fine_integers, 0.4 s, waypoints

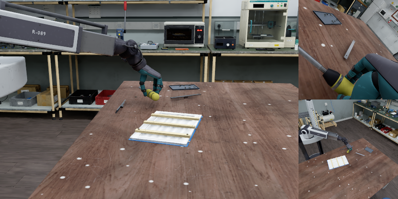R 532 526 814, 0 0 -100, 88 48 0, 28, tips 16 22 122, 20 66 123, 5 65 123, -12 65 119, -28 61 108. Base. Camera 647 -892 1165, -8 96 -26, 100 8 0
53208,52646,81412,-15991,-27041,14,2821,1554,2217,12235,2035,6553,12302,467,6524,12268,-1225,6479,11940,-2781,6084,10795,0,0,0

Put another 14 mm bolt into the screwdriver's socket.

55501,55811,80272,-15753,-27093,-183,1332,1502,4866,11335,2059,5141,11998,443,5639,11978,-1223,6179,11839,-2721,6050,10804,1,-4,-1
